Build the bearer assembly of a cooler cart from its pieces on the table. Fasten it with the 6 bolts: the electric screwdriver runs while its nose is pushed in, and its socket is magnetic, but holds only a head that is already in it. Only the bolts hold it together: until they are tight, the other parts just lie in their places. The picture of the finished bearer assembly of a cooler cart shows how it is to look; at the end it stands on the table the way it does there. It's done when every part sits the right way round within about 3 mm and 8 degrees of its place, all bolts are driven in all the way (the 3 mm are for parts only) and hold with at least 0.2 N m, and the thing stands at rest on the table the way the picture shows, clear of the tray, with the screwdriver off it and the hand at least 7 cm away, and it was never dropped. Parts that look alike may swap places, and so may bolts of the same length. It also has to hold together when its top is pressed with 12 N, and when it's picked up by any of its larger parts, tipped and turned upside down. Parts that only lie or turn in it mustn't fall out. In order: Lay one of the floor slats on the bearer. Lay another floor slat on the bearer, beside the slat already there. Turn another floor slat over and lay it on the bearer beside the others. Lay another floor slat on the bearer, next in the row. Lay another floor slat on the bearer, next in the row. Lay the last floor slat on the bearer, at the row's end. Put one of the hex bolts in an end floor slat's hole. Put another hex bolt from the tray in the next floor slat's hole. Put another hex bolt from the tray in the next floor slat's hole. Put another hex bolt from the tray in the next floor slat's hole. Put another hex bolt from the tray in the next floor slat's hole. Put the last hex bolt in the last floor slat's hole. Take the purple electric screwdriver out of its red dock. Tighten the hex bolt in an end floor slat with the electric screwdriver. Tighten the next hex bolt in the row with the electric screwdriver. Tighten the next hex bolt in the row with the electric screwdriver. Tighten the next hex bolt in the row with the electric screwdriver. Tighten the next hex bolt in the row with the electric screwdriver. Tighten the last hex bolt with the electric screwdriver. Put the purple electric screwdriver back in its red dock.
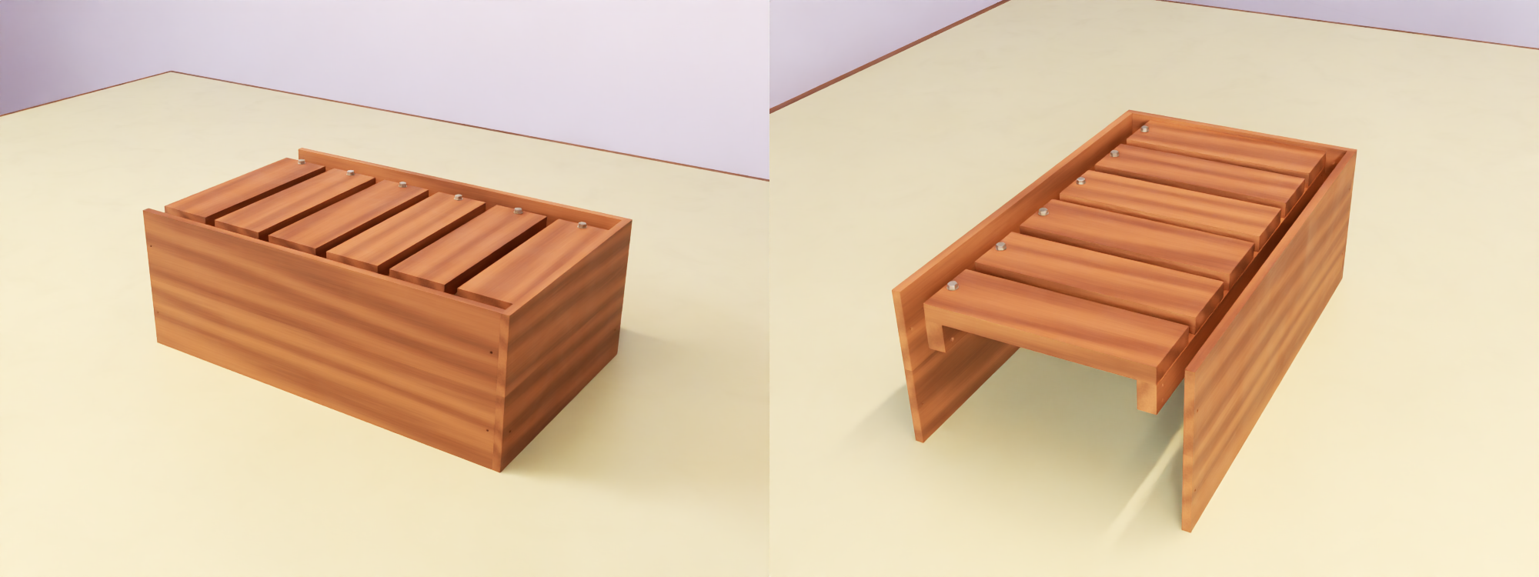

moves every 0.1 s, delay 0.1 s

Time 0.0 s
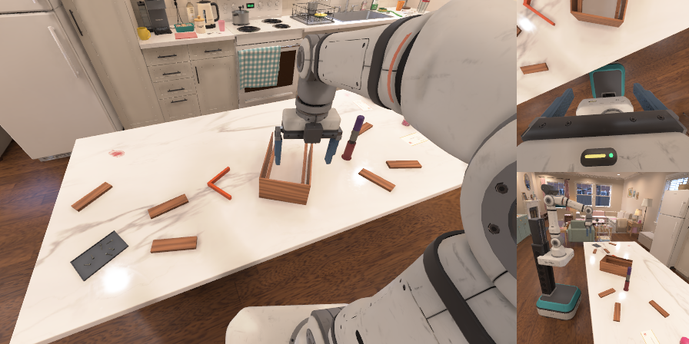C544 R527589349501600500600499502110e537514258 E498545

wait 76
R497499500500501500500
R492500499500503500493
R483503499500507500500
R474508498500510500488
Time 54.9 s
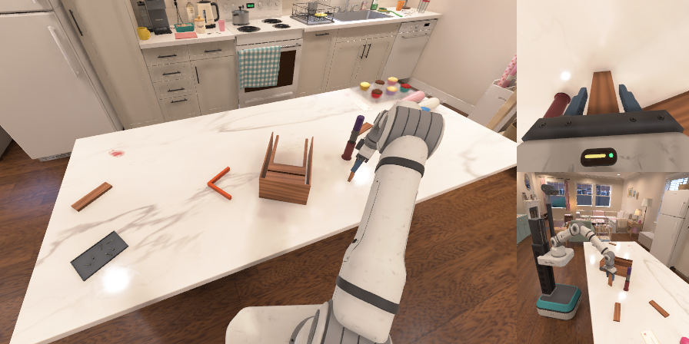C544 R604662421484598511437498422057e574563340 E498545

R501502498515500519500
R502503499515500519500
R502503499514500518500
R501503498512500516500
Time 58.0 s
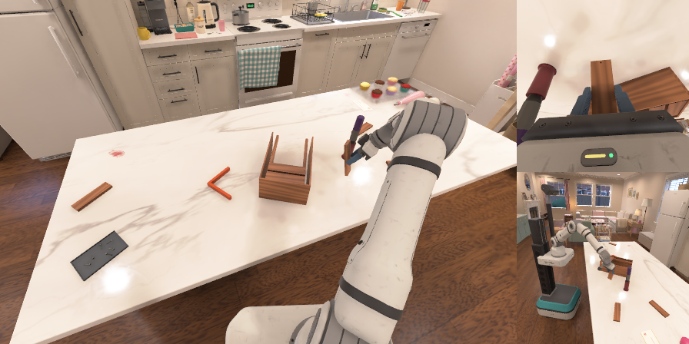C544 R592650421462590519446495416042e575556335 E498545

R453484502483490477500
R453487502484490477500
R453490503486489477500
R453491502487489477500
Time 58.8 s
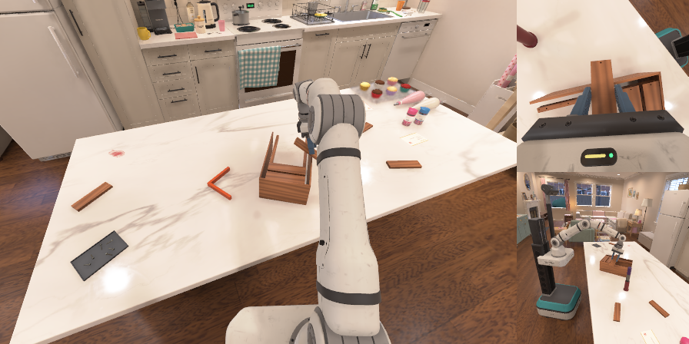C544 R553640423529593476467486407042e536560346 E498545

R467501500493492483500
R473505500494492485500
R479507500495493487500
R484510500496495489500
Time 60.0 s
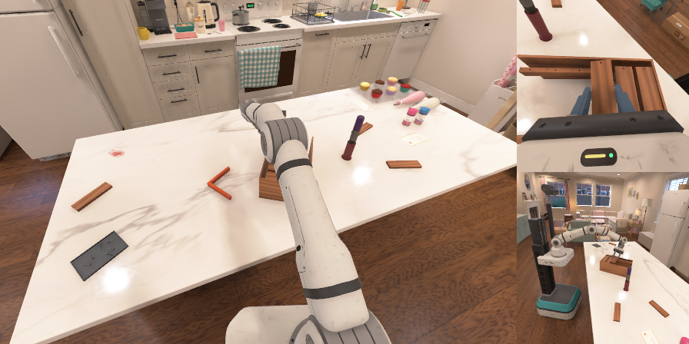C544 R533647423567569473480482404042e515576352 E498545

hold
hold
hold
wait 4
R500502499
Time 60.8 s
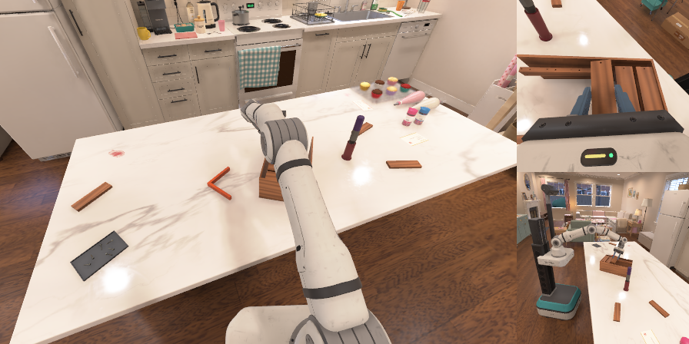C544 R533647423567569473480482404042e515577352 E498545

R500504499500501500500
R500506499
R500507499
R500507499
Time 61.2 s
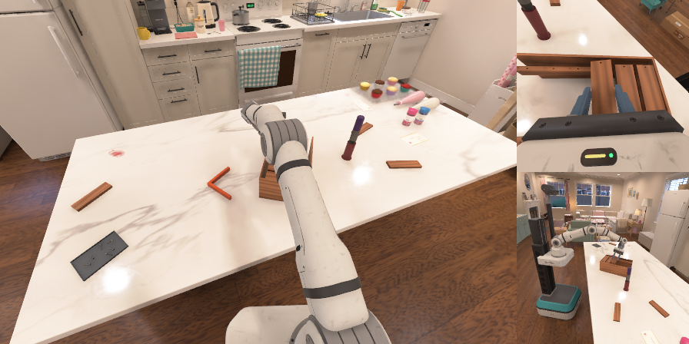C544 R533649423567569472479482404042e515577353 E498545

R500505500
R500503500
R500502500
hold
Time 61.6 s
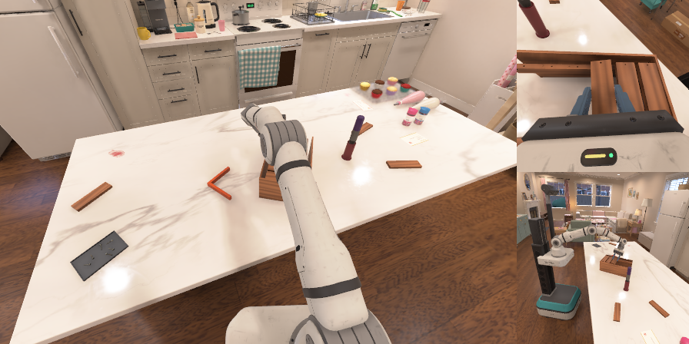C544 R533651423566569472479482404042e515578353 E498545

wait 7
R500500499500500500514
R500500499500500500508
hold
hold
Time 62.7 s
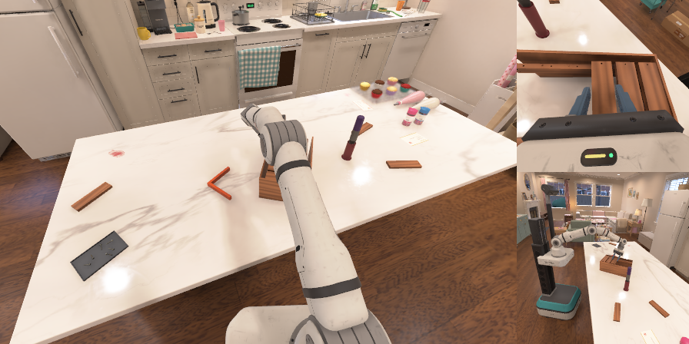C544 R533651423567569472479482404050e515578353 E498545

hold
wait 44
R500498500
R500495500
R500489497501500501500
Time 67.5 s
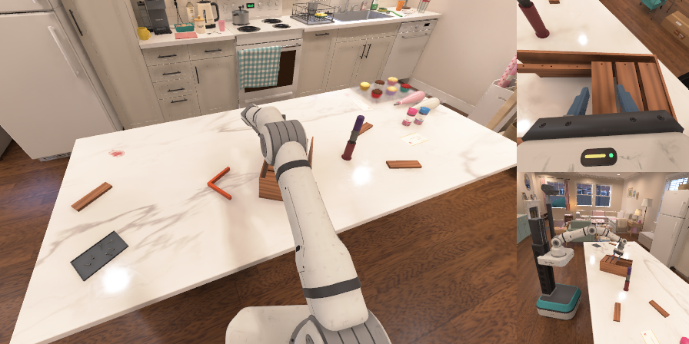C544 R533650423567569472479482404050e515578353 E498545

R500483493502501503500
R500476484503501505500
R501471476504501507500
R501469466506502510500
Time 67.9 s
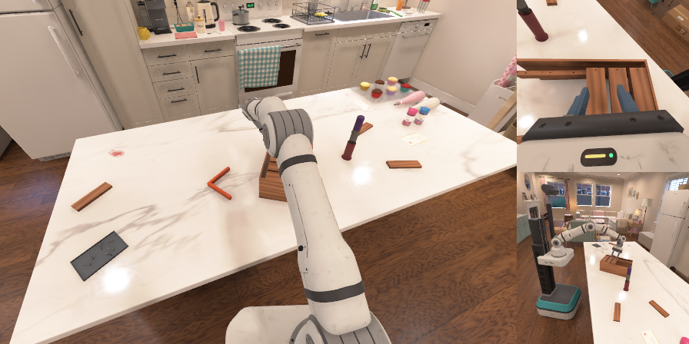C544 R533643418563573474479484404050e516569349 E498545

R501471458507502512500
R501475453506502512500
R501478450506502512500
R500481450506501512500
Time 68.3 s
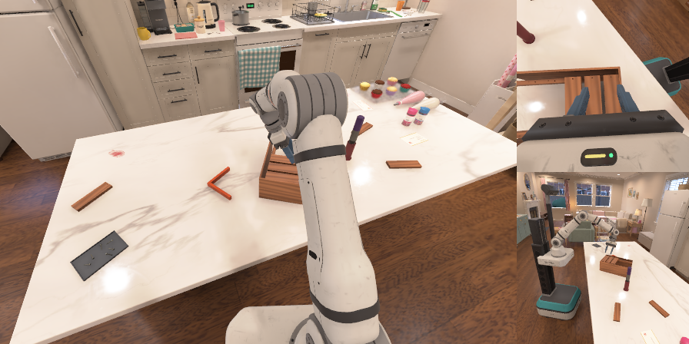C544 R534632401549585480479490403050e521544332 E498545

R500483450506501512500
R500486454506501511500
R501488460505501509500
R500490465504501508500
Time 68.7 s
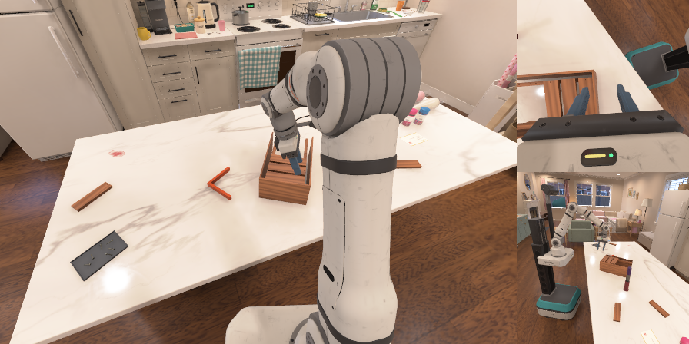C544 R534625380534593489479496402050e528526309 E498545

R500492470503500507500
R500493475502500506500
R500495481502500505500
R500497488
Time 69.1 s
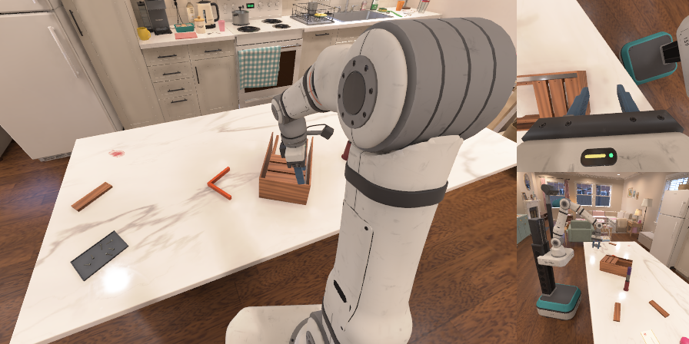C544 R534622368525597493479498402050e531519293 E498545

R500498493501500501500
R500499497500500501500
hold
hold
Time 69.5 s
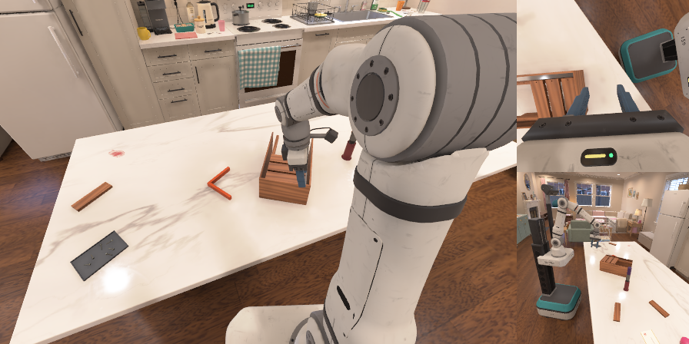C544 R534621365523597494479499402050e533517288 E498545

R500500500
hold
R500498499
R500491500e500491500
R500482500e500482501
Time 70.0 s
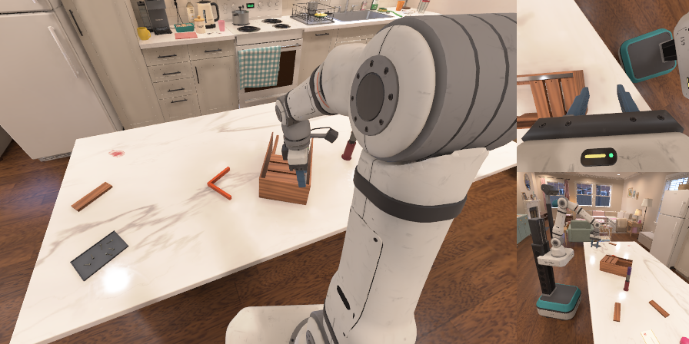C544 R534621365523597494479499402050e533516288 E498545

R500477500e500475501
R500477500e500475501
R500480500e500478501
R500487500
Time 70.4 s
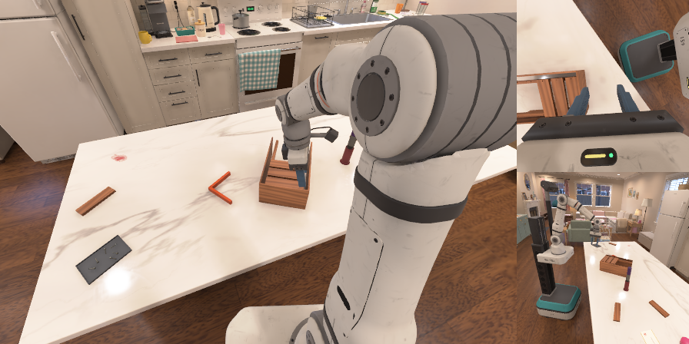C544 R534621365523597494479499402050e533517288 E498545

hold
hold
hold
R500499500
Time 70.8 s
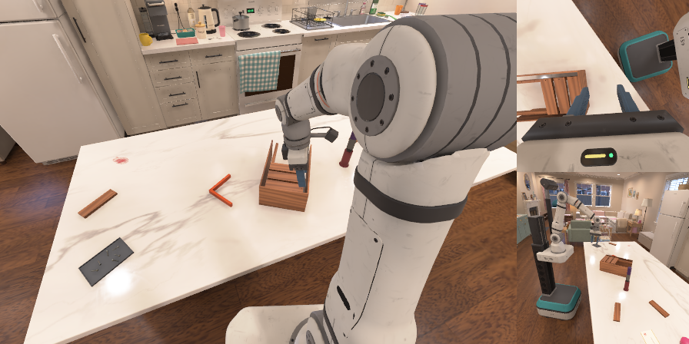C544 R534621365523597494479499402050e533517288 E498545

hold
B500500499
R502499500500501500500 B500500493
R508500500500502500500 B500500481
R516500500500504500500 B500500465
R523500499500506500500 B500500449
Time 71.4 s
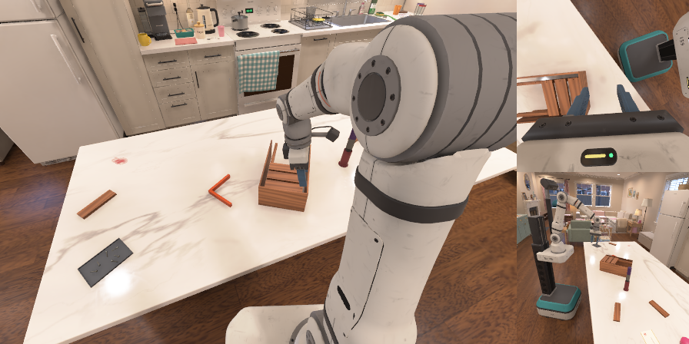C544 R536620365523597494478499402050e533517288 E498545

R528500499500507500500 B500500434
R529500498500507500500 B500499419
R529500498500506500500 B500498407
R527499497500506499500 B501498397
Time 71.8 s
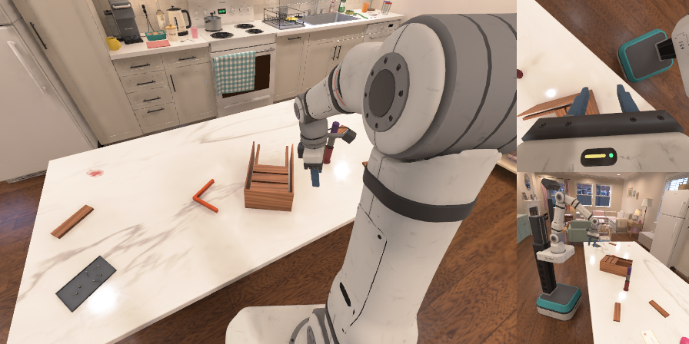C544 R548621365522597491468499405050e537517288 E498545

R523500497500505499500 B501496391
R519500498500504500500 B500496386
R513499497500503500500 B500495386
R508499498 B501492391
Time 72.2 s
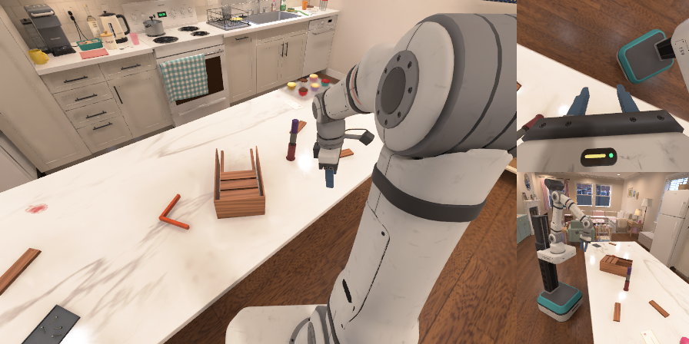C544 R556621364521597490462499408050e538517288 E498545

R503501501 B501491396
R496501501500498500500 B499492404
R489498499501497499500 B500489417
R486500503500495500500 B501486433
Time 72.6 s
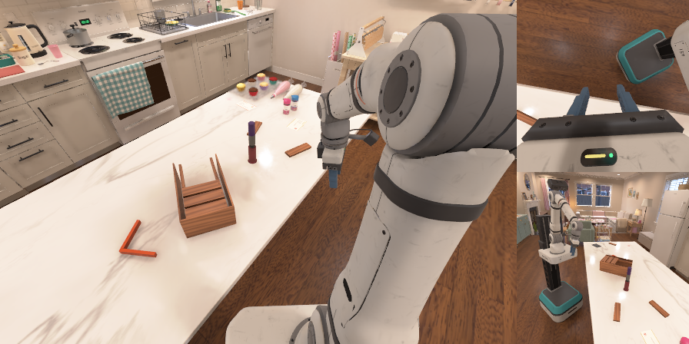C544 R558620364521597490462499408050e540517289 E498545

R481501505500494500500 B500487445
R475499501500494500500 B500486459
R475500502500493500500 B501485477
R475501503500493500500 B502485488
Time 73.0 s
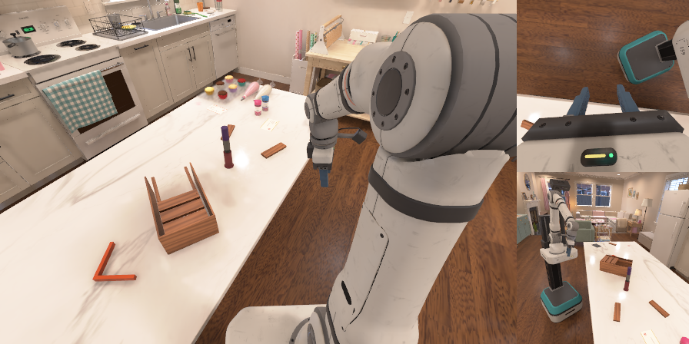C544 R550620365522597492469499405050e537517288 E498545

R475499501500494500500 B506484494
R481500501500495500500 B512484501
R486501502500496501500 B517485509
R485500500500497500500 B522486515
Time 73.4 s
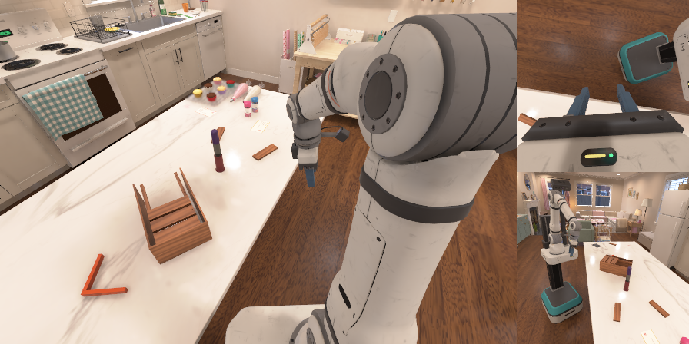C544 R540620365523597494477499403050e534517288 E498545

R487499499500497500500 B526486517
R491500501 B531486517
R495501501 B535487518
R497501501 B539488518
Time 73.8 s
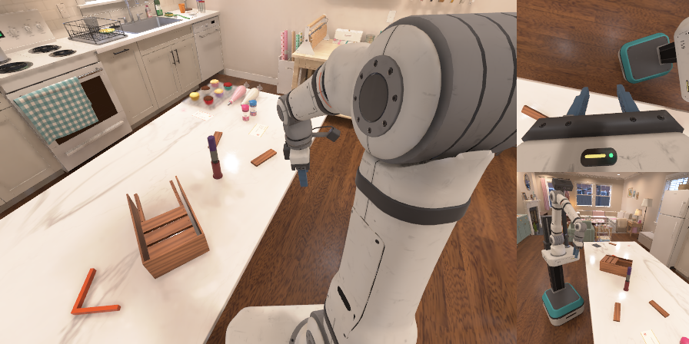C544 R535620365523597495482499402050e533517288 E498545

R498500500500499500500 B543488518
R498500500 B546489518
R498500500 B548490519
R498500500 B550490519
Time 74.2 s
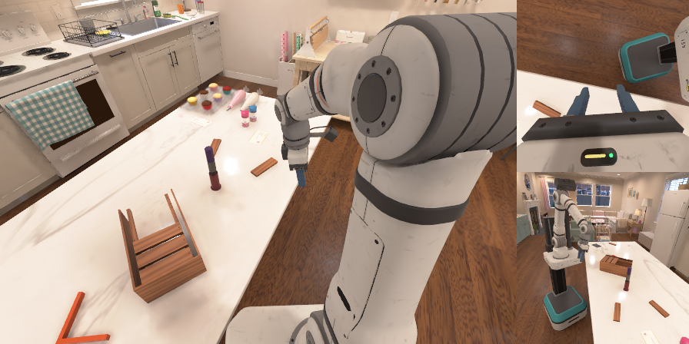C544 R534620365523597495482499402050e532517287 E498545

B552491519
R498500501 B553492519
R498500500 B553493519
B553493519
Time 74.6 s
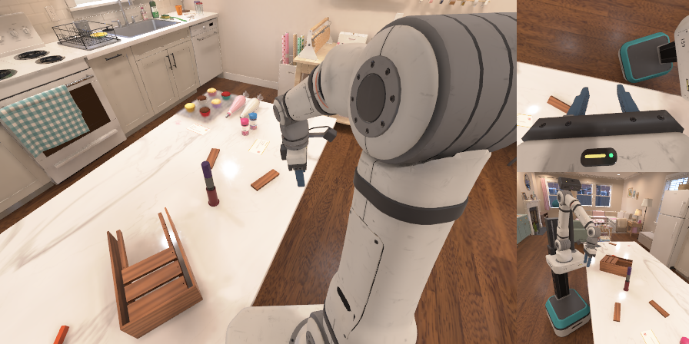C544 R533621365523597495482499402050e532517287 E498545

R499500499 B552494519
R498500500 B551495519
R498499500 B549496519
R498499500 B547496519
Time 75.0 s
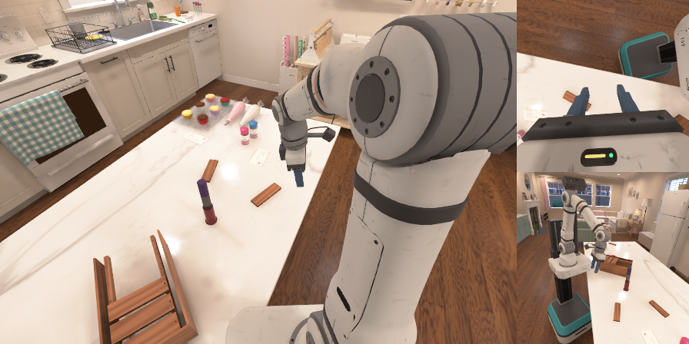C544 R532621365523597495482499402050e532517287 E498545

R498500499 B544497519
R498500499 B540497519
R498500499 B536498519
R498499499 B532498520
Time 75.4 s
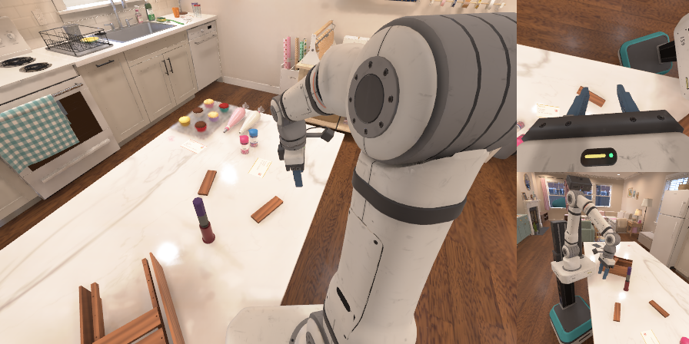C544 R532621365523597495482499402050e532517289 E498545

B527499520
R499499500 B522499520
R499499499 B518499519
B513499518
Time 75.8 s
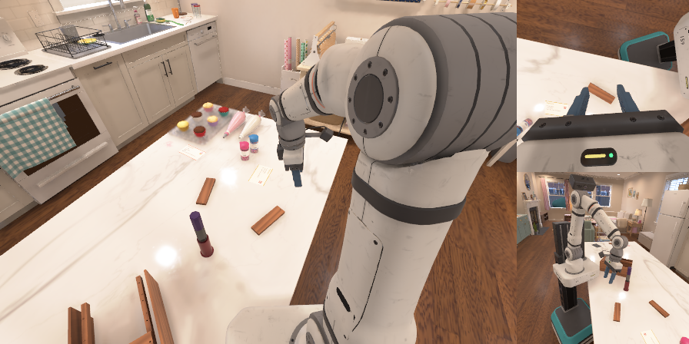C544 R531620365523597495482499402050e532517288 E498545

B507500517
B502500517
R498500499 B500501523
R492500500500499500500 B499501537
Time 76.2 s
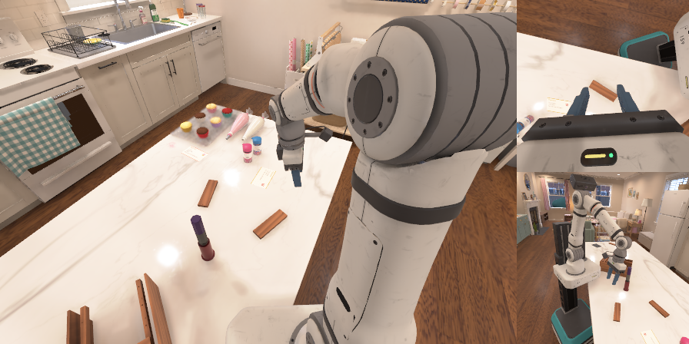C544 R531620365523597495482499402050e532517288 E498545

R482500499500496500500 B500501555
R474500496500494500500 B500502572
R470500496500493500500 B501502586
R472500497500493500500 B501503592
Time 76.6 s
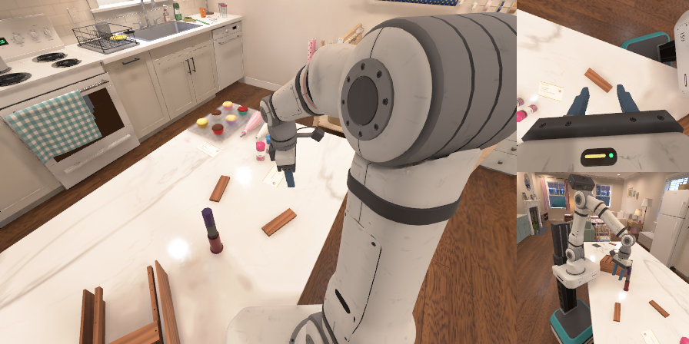C544 R522620364524597496488499401050e528517287 E498545

R480500496500495500500 B502504593
R489500497 B502506585
R501501501500501501500 B501506569
R516500502500504501500 B501506551
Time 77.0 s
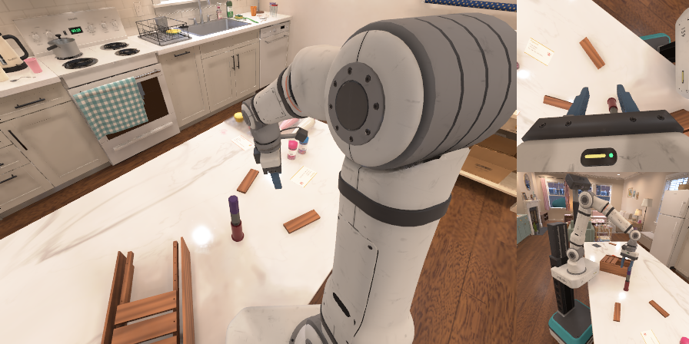C544 R515620363524597498494499400050e528517287 E498545

R527499503500507500500
R529501506500508500500
R530500504500508500500
R523499500500506500500
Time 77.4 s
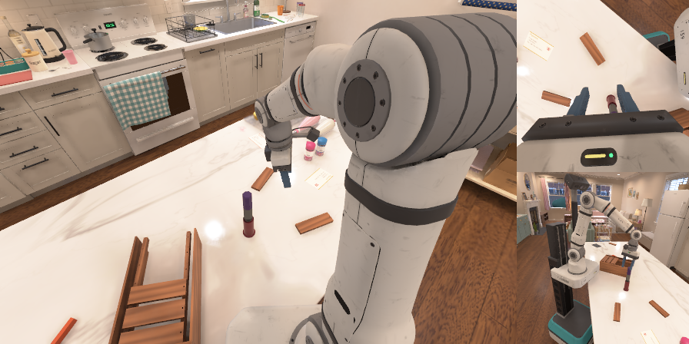C544 R525621364523597496486499401050e531517287 E498545

R512500500500503500500
R506500501
R504499500
R502499500500501500500
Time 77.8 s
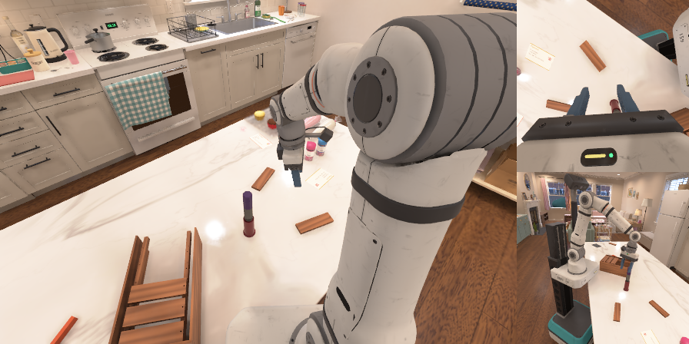C544 R531621365523597494480499402050e532517288 E498545

hold
hold
B500500500
hold
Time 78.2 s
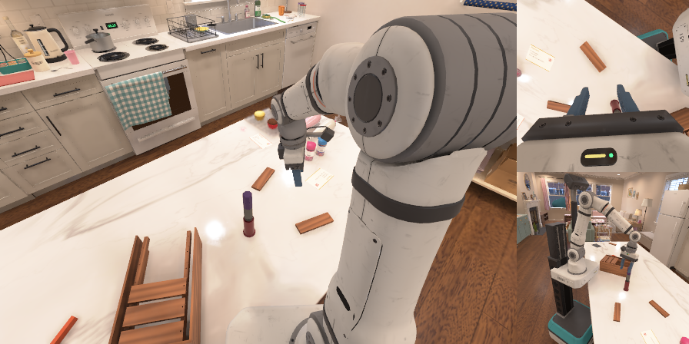C544 R532620365523597494479499402050e532517288 E498545

hold
hold
hold
hold
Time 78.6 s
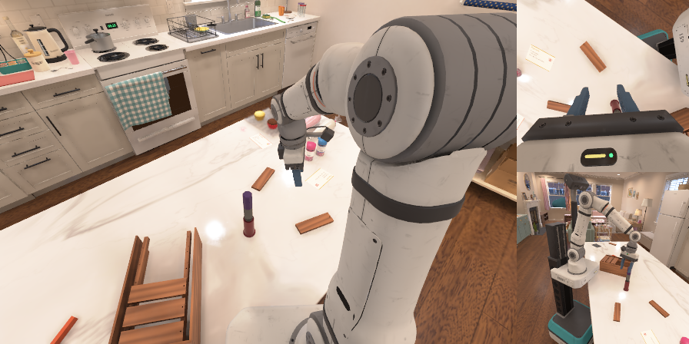C544 R532620365523597494479499402050e532517288 E498545

hold
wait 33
E502512
E504534
E507552
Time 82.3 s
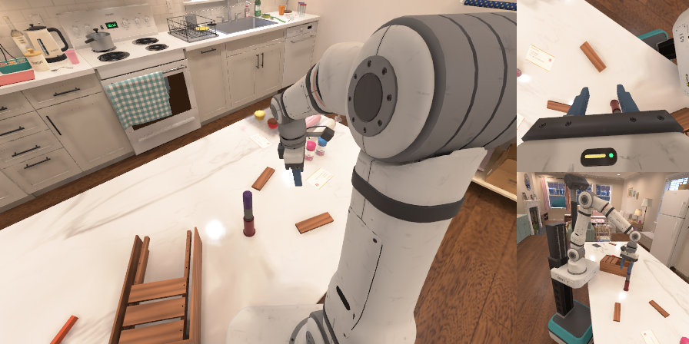C545 R532620365523597494479499402050e532517288 E499546

E507554
hold
hold
hold
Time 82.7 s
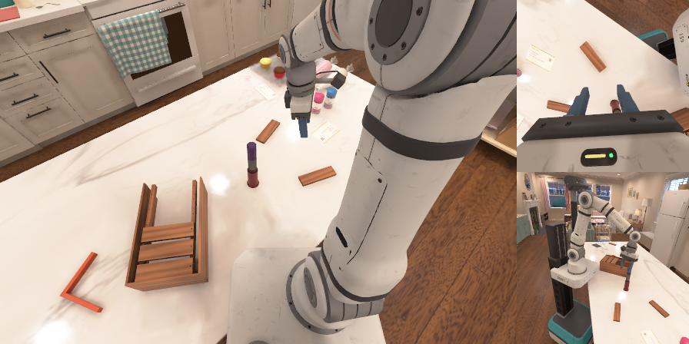C556 R535616368522597493477499403050e534513290 E500557

hold
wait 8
R501500500
R503500501500499501500
R506504501500497501505
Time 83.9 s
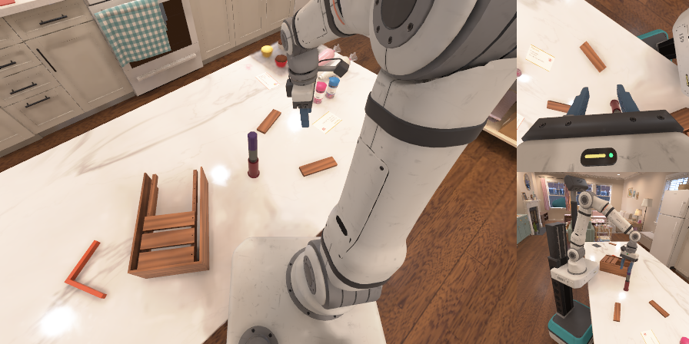C557 R536615368522597493476499403050e534512291 E500558

R510511502501495502500
R514520503501492503504
R519531504501490504500
R522541504500488504500
